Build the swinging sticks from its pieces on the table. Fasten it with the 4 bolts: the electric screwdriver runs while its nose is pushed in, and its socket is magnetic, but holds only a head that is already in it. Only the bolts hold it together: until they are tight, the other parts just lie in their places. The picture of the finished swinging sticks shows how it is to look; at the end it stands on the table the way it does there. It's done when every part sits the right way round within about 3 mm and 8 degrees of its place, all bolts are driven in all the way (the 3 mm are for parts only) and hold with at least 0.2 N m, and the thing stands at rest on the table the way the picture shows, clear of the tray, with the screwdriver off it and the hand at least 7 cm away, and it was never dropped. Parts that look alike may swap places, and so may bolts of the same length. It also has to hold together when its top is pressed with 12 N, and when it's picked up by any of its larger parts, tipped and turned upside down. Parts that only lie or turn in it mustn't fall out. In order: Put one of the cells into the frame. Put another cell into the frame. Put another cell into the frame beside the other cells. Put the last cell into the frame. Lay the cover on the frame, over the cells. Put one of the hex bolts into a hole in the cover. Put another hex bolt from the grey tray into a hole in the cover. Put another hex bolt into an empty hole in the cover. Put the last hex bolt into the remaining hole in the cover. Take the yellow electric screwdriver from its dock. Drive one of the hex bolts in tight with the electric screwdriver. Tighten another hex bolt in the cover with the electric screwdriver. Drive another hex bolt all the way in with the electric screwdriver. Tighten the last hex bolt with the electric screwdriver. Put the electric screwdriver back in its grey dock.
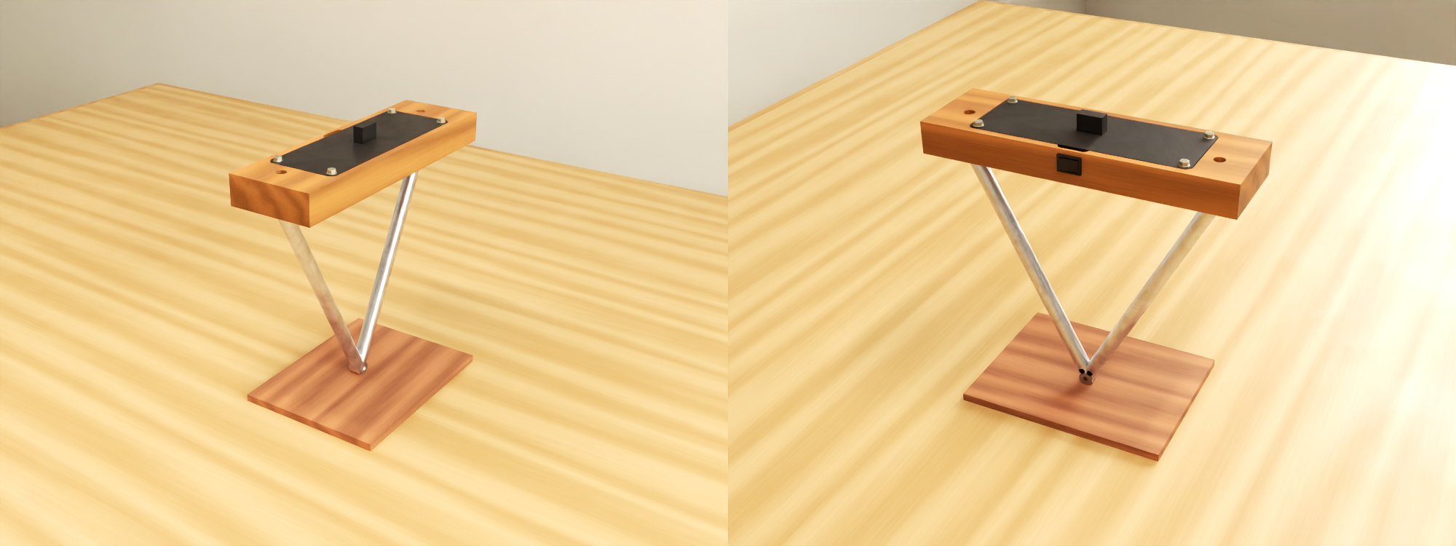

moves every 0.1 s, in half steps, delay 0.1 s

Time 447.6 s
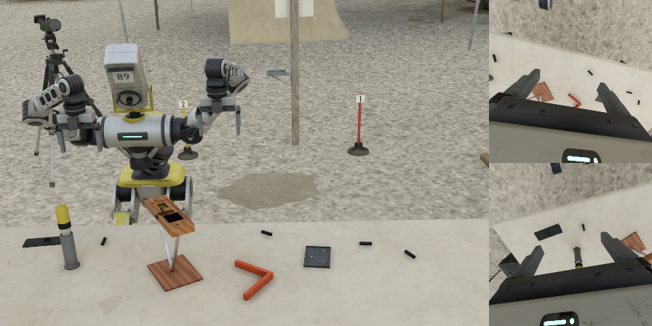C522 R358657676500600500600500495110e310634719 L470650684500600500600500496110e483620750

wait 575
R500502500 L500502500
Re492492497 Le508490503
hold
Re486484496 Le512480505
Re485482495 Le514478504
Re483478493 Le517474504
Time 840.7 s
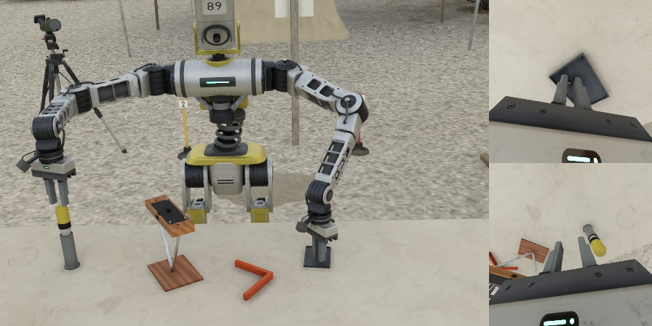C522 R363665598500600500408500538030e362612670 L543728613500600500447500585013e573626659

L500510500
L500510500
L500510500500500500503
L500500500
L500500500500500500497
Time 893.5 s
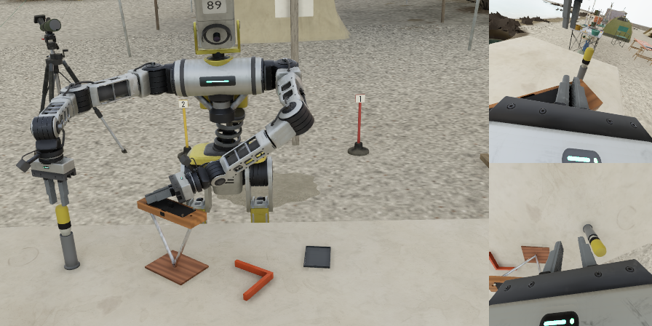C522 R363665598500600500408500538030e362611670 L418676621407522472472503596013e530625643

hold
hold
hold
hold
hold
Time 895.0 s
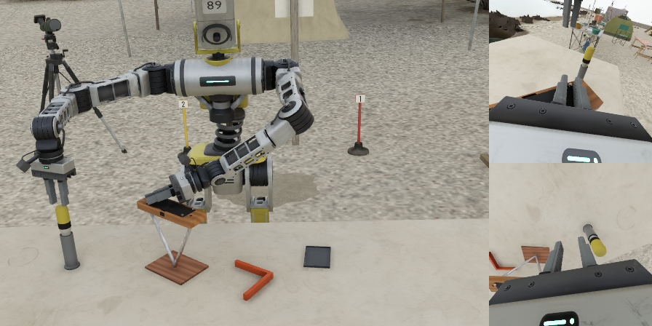C522 R363665598500600500408500538030e362611670 L418676621407523472472503596013e529624643

hold
hold
hold
hold
hold
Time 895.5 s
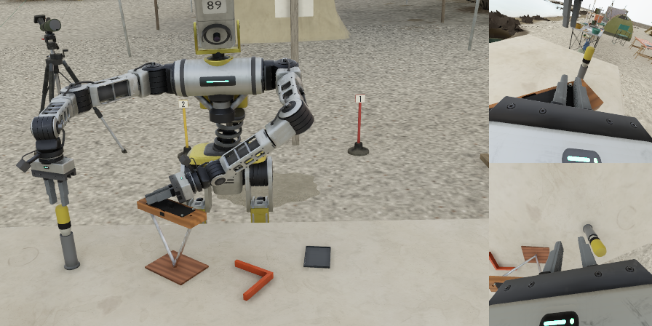C522 R363665598500600500408500538030e362611670 L418676621407523472472503596013e529624643

hold
hold
R500498506 L507494502503500500500
R496498514500500500510 L515484505506502500500
R490496531 L534468508506504500500
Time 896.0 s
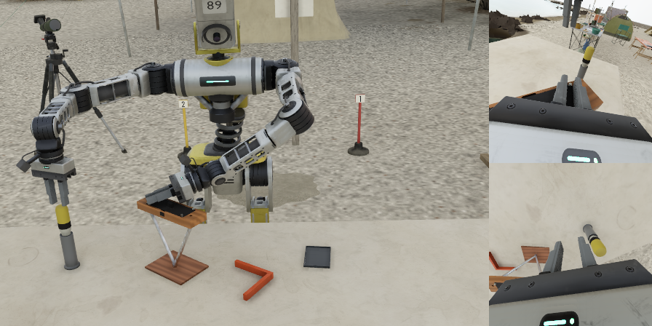C522 R363665598500600500407500538030e362611670 L418676621407523472472502596013e530624643

R484498549500500500520 L553454512503504497500
R480500565 L567450513504506489500
R477504576 L577460512506512476500
R475508575 L582472508506516471500
R476512564 L581480504506518468500
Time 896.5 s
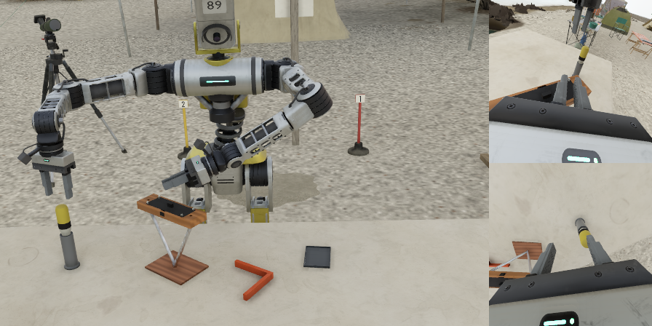C522 R357666614499600500407500538060e349612688 L435664624408535480479500598013e549608645

R483514544 L578488501505518466500
R490516525 L578492498504518465500
R495512512 L578496498504520465500
R498506504 L580498494502520466500
L581502492501518465500
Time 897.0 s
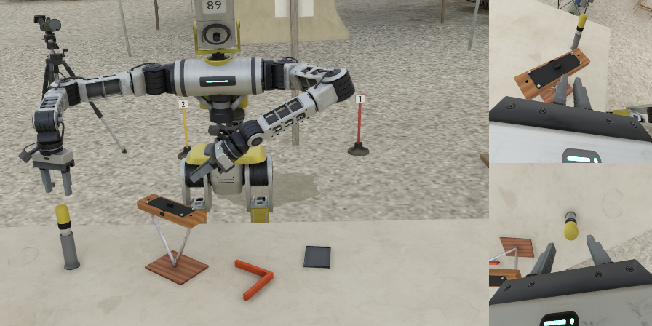C522 R354669623500600500407500538060e346612694 L454662624420559495493500600013e561604650

L584502493501518465500
L586502491498518464500
L587504490497518466500
L586506488497518466500
L584506487497518466500
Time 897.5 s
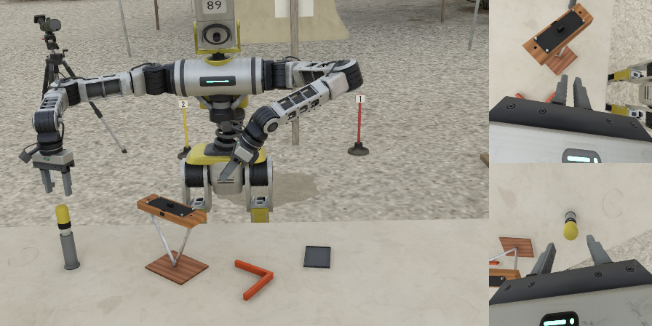C522 R354669623500600500407500538060e346612694 L476662622442581505510501599013e568598655

L584506487494518466500
L584506487492518464500
L583506488491518465500e502472509
L582506487491516468500
L584506487489516467500
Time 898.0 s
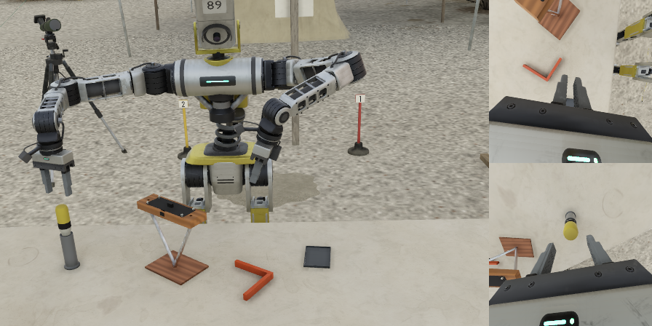C522 R354669623500600500407500538060e346612694 L498664619471595508526500596013e570592658

L589508486489518467500
L593506485491516471500
L596506485491512478500e527494527
L580502488494508487500
L554500495
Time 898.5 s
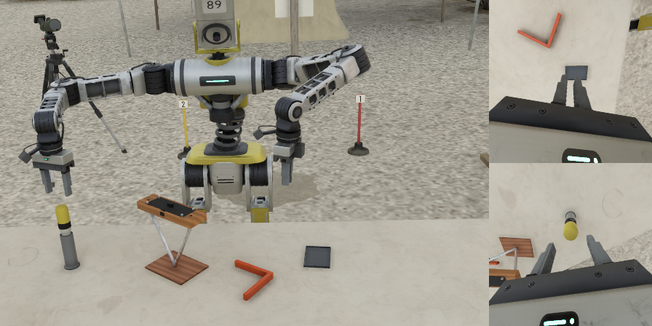C522 R354669623500600500407500538060e346613694 L525666616498600500540500591013e576589664

L527500497
L510502499
hold
L500500500
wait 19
R500500500500500500503
R500508500
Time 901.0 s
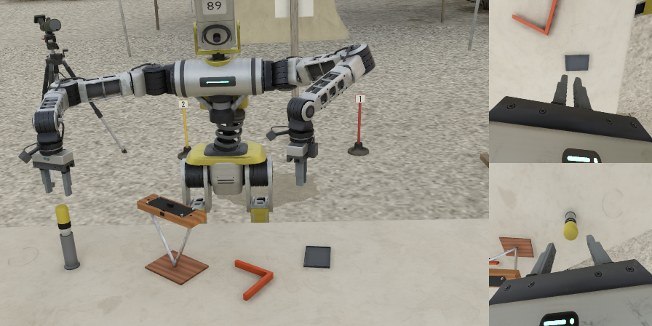C522 R354669623500600500407500538060e346613694 L530665615500600500541500591013e578590666

R498522501500500500494
R498542501
R497558500500500500493
R499568498
R498572501
